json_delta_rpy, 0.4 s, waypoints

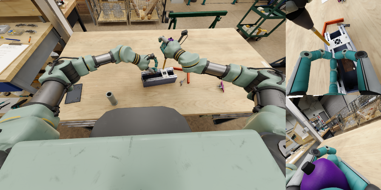R 643 -131 238, 87 50 -4, 19 -40 -90, 9, tips 0 0 136, -14 -8 56, 18 -12 84. L 555 -115 103, 11 -80 -59, -98 -19 7, 8, tips 0 12 133, 10 -6 132, -10 -6 132. Base. Camera 92 -5 572, 49 -2 -87, -5 -100 0

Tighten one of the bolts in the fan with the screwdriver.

{"right": {"position": {"x": 1.3, "y": 1.8, "z": -4.2}, "rotation": {"roll": -0.2, "pitch": 0.3, "yaw": 0.0}, "grip": 0.00, "thumb": {"thumb_x": -1.0, "thumb_y": 2.5, "thumb_z": -1.2}, "index": {"index_x": 27.0, "index_y": 20.5, "index_z": -37.0}, "middle": {"middle_x": -39.3, "middle_y": 12.7, "middle_z": -62.2}}, "left": {"position": {"x": 0.1, "y": 0.0, "z": -0.1}, "grip": 0.05, "index": {"index_x": 0.0, "index_y": 0.2, "index_z": -0.3}, "middle": {"middle_x": 0.5, "middle_y": -0.1, "middle_z": 0.0}}, "base": {"forward": 0.1, "left": -0.2, "turn_left": 0.0}}
